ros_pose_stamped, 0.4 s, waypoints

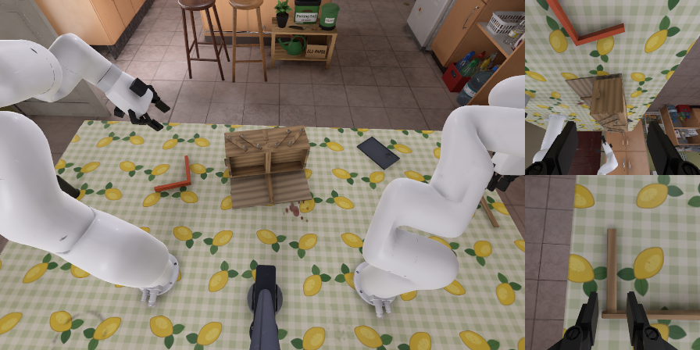R 379 -781 89, -45 1 -89, -4 100 4, 32. L 479 353 256, 0 -57 -82, 100 0 0, 75. Camera -89 3 796, 55 2 -83, 4 -100 0
right_pose: {position: {x: 0.3786, y: -0.7806, z: 0.0893}, orientation: {x: 0.026, y: -0.973, z: -0.013, w: 0.229}}
right_gripper: {position: 0.0322}
left_pose: {position: {x: 0.4786, y: 0.3527, z: 0.2559}, orientation: {x: 0.675, y: 0.674, z: -0.211, w: 0.212}}
left_gripper: {position: 0.0752}

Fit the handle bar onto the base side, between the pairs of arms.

right_pose: {position: {x: 0.3807, y: -0.7804, z: 0.0302}, orientation: {x: 0.026, y: -0.973, z: -0.013, w: 0.229}}
